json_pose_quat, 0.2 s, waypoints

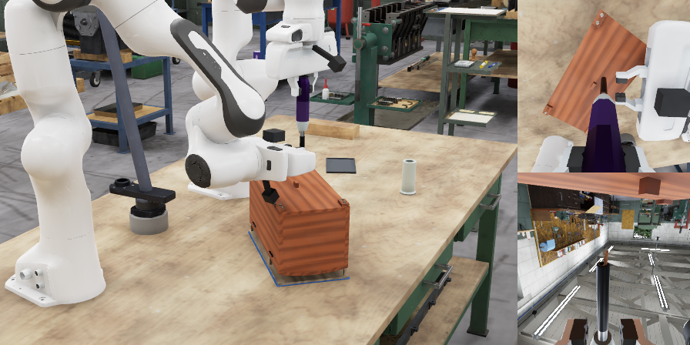R 434 -34 283, 26 96 -7, -97 26 -1, 25. L 443 -3 415, 0 0 -100, -26 -97 0, 28. Camera 1131 -1455 757, -46 83 -32, 88 48 -1
{"right": {"position": [0.434, -0.034, 0.283], "rotation": [0.542, -0.447, 0.578, 0.414], "gripper": 0.025}, "left": {"position": [0.443, -0.003, 0.415], "rotation": [0.001, 0.991, -0.131, -0.001], "gripper": 0.028}}

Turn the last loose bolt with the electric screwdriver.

{"right": {"position": [0.429, -0.052, 0.284], "rotation": [0.541, -0.448, 0.578, 0.415]}, "left": {"position": [0.442, -0.003, 0.416], "gripper": 0.000}}
